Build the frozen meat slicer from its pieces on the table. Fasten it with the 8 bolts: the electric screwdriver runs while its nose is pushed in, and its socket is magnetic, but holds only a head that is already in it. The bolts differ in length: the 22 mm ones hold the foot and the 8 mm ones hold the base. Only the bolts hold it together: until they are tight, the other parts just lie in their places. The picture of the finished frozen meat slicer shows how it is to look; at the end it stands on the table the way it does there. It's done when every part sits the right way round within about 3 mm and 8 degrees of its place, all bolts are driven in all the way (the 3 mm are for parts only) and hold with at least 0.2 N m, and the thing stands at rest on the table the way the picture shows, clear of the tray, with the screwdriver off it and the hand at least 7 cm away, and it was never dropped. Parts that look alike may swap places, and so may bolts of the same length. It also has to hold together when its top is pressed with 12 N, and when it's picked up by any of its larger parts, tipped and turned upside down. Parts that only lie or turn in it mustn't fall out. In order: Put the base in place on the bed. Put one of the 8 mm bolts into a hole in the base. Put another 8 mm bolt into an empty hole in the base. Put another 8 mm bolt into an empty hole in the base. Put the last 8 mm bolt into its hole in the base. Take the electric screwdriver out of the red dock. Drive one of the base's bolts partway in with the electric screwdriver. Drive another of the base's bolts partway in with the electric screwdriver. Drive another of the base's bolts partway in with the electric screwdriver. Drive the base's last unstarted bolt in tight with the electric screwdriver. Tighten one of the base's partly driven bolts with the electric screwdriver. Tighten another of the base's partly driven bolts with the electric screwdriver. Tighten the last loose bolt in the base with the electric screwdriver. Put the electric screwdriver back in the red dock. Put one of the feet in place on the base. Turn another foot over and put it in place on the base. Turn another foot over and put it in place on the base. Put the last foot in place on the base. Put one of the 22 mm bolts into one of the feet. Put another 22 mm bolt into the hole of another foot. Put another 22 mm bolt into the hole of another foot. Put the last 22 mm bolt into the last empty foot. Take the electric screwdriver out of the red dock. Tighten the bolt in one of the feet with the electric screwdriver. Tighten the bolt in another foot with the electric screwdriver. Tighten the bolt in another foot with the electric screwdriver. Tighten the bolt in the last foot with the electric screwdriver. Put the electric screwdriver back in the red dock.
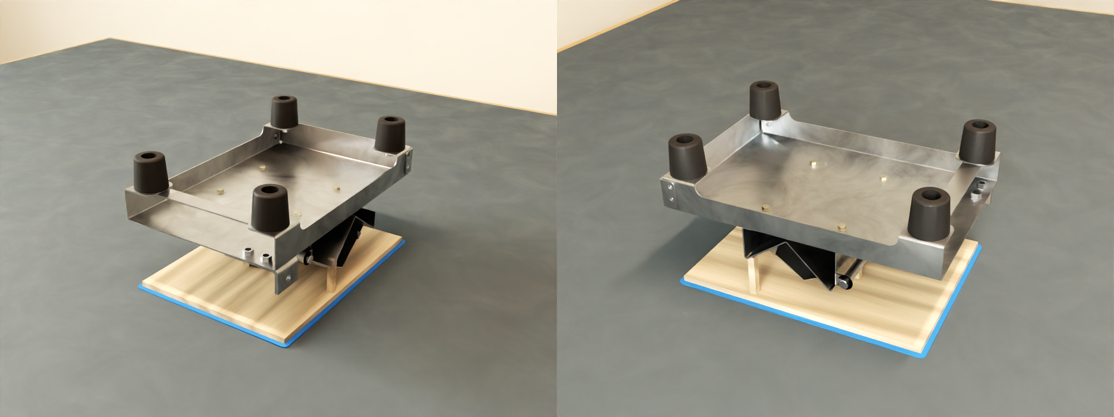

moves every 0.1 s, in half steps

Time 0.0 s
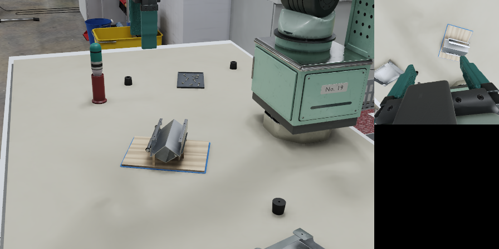C526 R479562474500600500470500595094e539474520

hold
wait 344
R502502496500502500500
R511510484500506500500
R523520470499512498492
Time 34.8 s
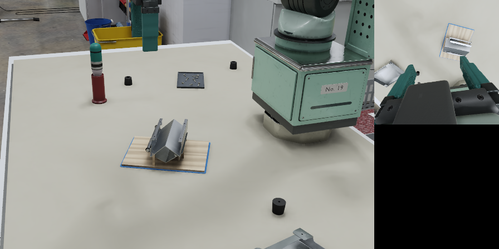C526 R480563472500600500473500596094e539474520

R534530455497516500500
R541536444497520500484
R546540435497524500500
R550544430497526500492
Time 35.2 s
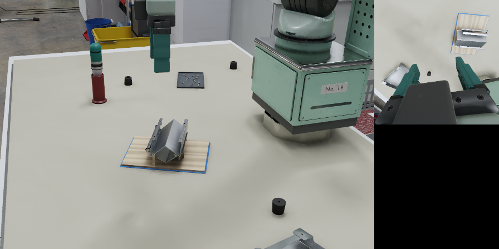C526 R489571460500600498489502599071e541476514

R552544429496526501500
R552544429496526501492
R550544430497526500500
R550546430497526500492
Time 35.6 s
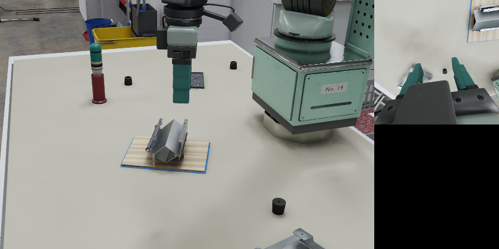C526 R500581445499600496508504600055e544480504

R550544430496526501500
R550544430496526501484
R553546430496526501500
R554546429496526501500
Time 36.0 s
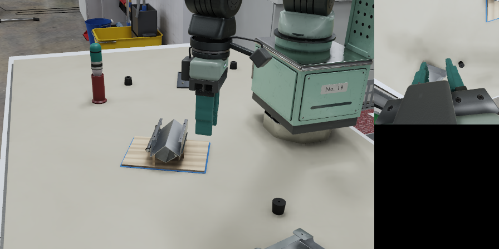C526 R511590430498600493527507596038e548487493

R550542430496526501500
R550542430497526502492
R552544429497526502500
R552544429497526502500
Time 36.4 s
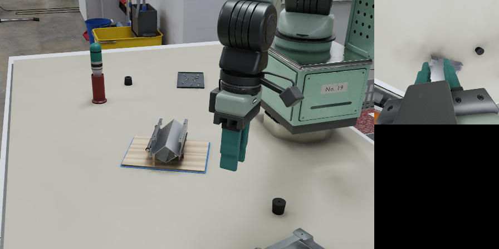C526 R522600415495600492545509589030e555495482

R552546429496526501500
R553546430496526501500
R551546432497526502500
R552544429497526502500
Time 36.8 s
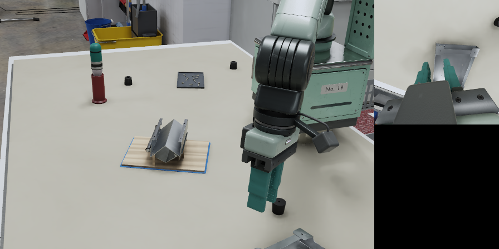C526 R533609400493599491561512578030e563507471

R550544430497526502500
R547544432497526502500
R543544438497524502500
R538540447498518501500
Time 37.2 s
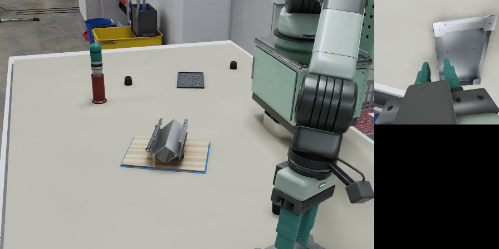C526 R543618386490599491574514566030e570524463

R527540460498514501500
R515540474498510501500
R505536486
R501526494
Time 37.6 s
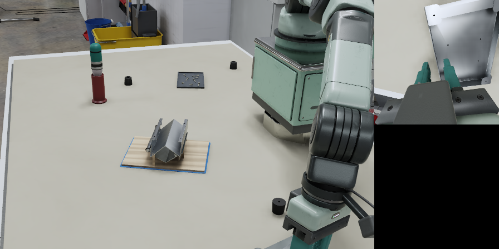C526 R546626381489599491578514561030e571538460

R499514498
hold
hold
hold
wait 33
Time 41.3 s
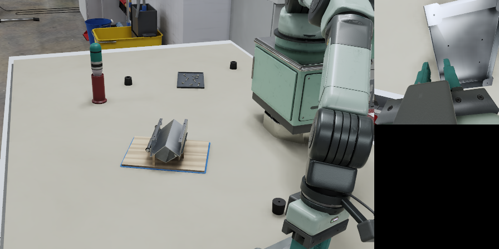C526 R546627381489599491578514561030e571539460

R499504498500500500492
R496514498
R492526496
R492536496
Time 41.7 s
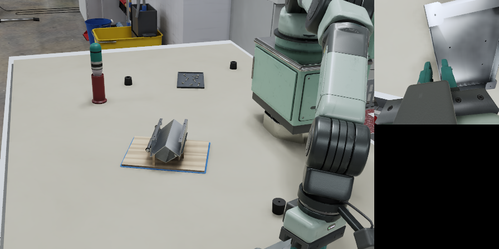C526 R545631381489599491578514561022e570543460

R494538495
R495536496
R495530496
R498522497
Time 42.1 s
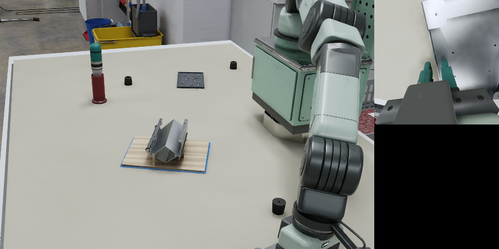C526 R544638380489599491578514561022e568552460

R499514498
hold
hold
R500500500500500500478
hold
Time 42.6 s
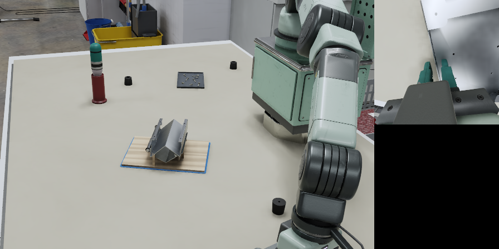C526 R544639380489599491578514561022e567554460

hold
hold
hold
hold
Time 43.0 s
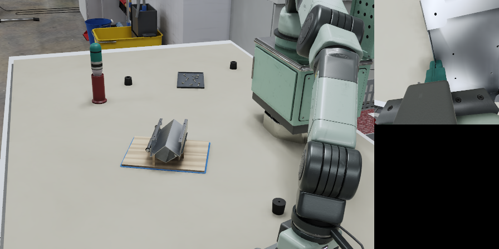C526 R544639380489599491578514561001e567554460

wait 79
R500498500
R500484500
R500464500
R500440500
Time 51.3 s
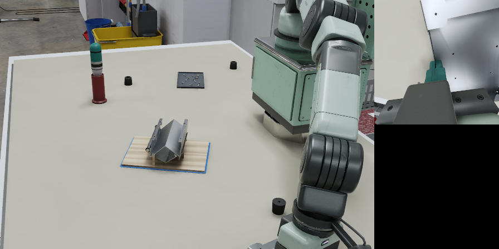C526 R543635380488599491578515561001e568551460

R498426507500498500500
R489428528502494499500
R478438551502490499500
R471456572502488499500
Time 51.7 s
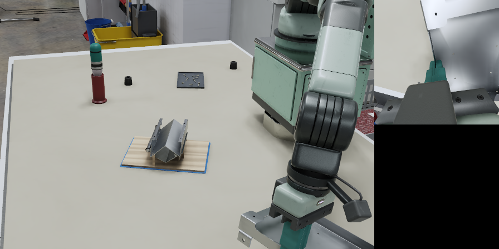C526 R540622387488599490574516565001e570530462

R470470580502488499500
R468480584502488499500
R466482585503486498500
R466482585503486498500
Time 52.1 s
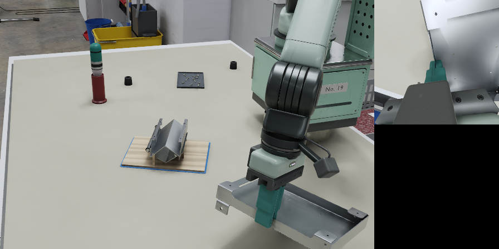C526 R533618405489599488567516572001e567511469

R467484582503486498500
R467486582502488499500
R467488582500488497500
R465486584503486498500
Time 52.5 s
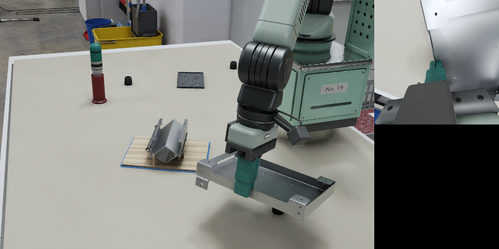C526 R526616423490599487559517579001e560499477

R464486585503486498500
R467488582503488498500
R466492585502488499500
R468492584502486499500
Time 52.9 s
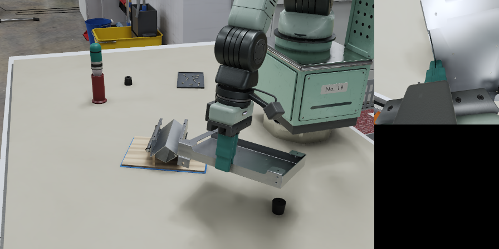C526 R518614440491599486551517584001e551491487

R466492585503486498500
R465490584503486498500
R465490584503488498500
R465490586503488498500
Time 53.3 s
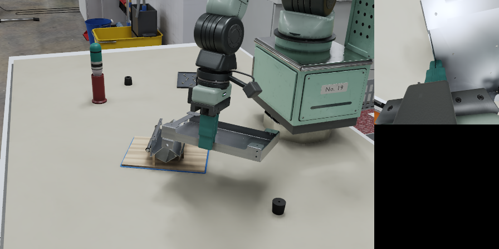C526 R511612458493599486542516589001e542485498

R468490581502486499500
R468492581502486499500
R467494580502488499500
R468494581503488498500
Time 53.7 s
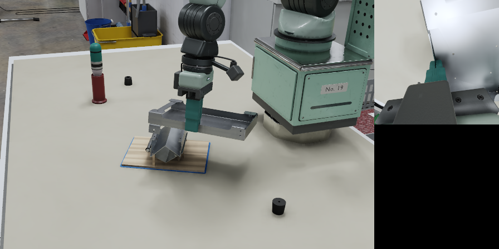C526 R504611475494599485532516593001e533482511

R466494585503488498500
R470496583503488498500
R468496584502488499500
R468498584502486499500e465500576
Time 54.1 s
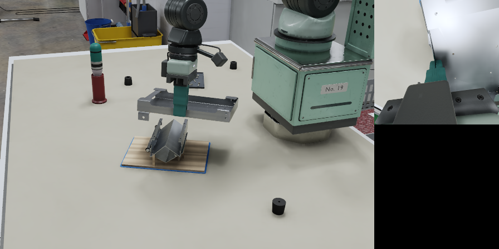C526 R497611493496599485523516596001e526480525

R465502584502486499500
R469508576502488499500
R474512565502490499500
R482524546
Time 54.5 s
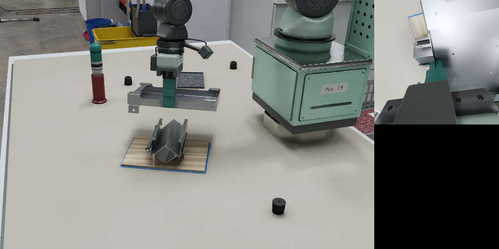C526 R491613508497599484514516598001e520482540

R489532526503498498500
R495532514
R498524504503500500500
R500512500
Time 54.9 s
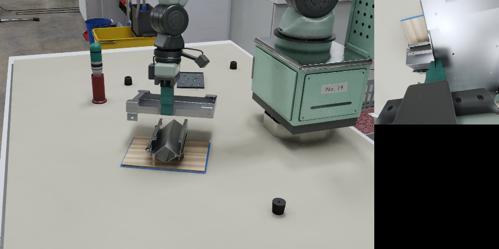C526 R490620510498599484514516598001e515487541

R500502500
hold
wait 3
R501496502503498500500
hold
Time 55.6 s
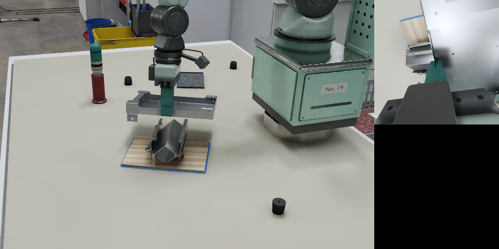C526 R490620510498599485514516598001e514487540

hold
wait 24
R498498494
R497498482
R494498469504500499500
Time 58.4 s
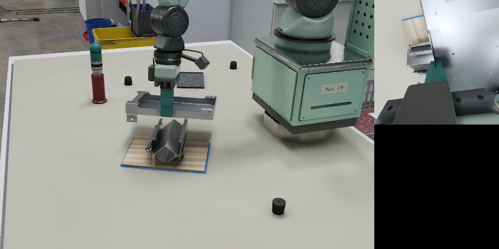C526 R489620508498599485513515598001e514487539

R495498456
R495500446506500498500
R493500440506500498500
R490500437506500498500
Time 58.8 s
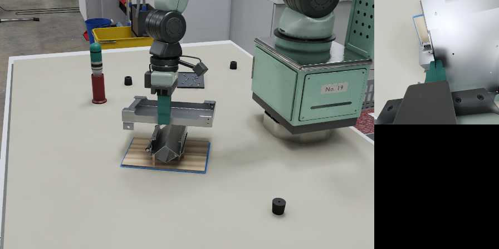C526 R488621498499599487513513598001e515489530

R491502442507502500500
R494508452509500498500
R496518465512500499500
R497522482514500499500
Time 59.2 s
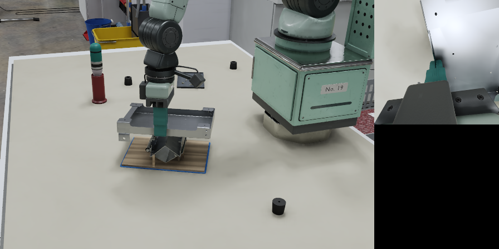C526 R487623487500600493514507599001e516493518

R498520491514500499500
R499512496512500499500
hold
hold
